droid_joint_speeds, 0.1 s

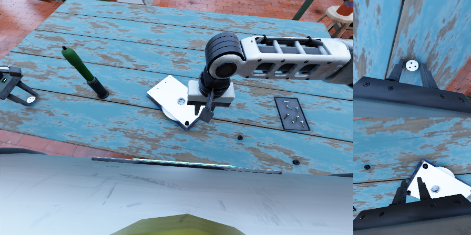R joints 75 30 -89 124 75 -92 93, 310 -66 853, 0 0 -100, -2 100 0, 27. L joints 47 77 -64 58 91 -72 68, 363 629 780, 0 0 -100, -100 0 0, 42. Torso joints 375. Base. Head 4 64. Camera 102 4 1226, 44 3 -90, 7 -100 0

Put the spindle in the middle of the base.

[0.09, 0.60, -0.09, 0.13, 0.04, 0.21, -2.19, 0.76, 0.00, 0.01, 0.00, 0.00, 0.00, -0.01, 0.00, 0.98, 0.000, 0.000, 0.000, 0.00, 0.00, 0.00]
